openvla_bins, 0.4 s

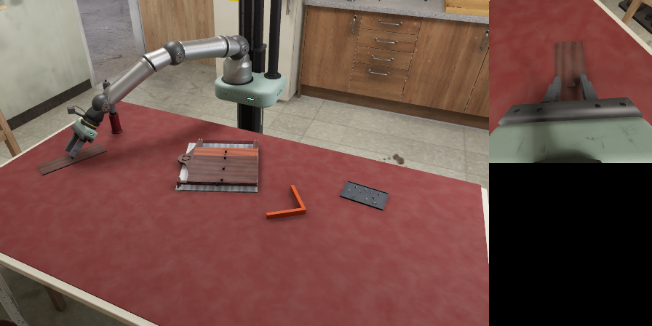R -681 -46 1469, -56 83 1, -65 -45 62, 38. Base. Camera 1616, 0 -81 -58

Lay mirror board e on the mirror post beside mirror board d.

128 130 130 128 128 128 87 128 128 128
